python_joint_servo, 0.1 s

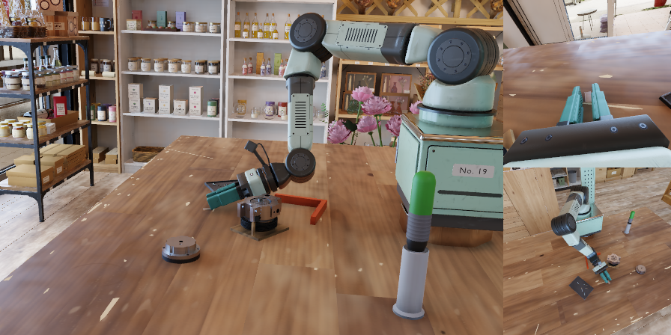R joints 33 81 24 116 -27 -68 149, 528 -29 23, 90 22 -38, 23 -97 0, 20. Camera 312 1167 430, 10 -96 -26, -99 -11 3
arm.servo_j([0.584, 1.420, 0.421, 2.029, -0.478, -1.179, 2.596])
arm.gripper.move(0.020)

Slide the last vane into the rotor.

arm.servo_j([0.583, 1.429, 0.420, 2.024, -0.481, -1.183, 2.594])
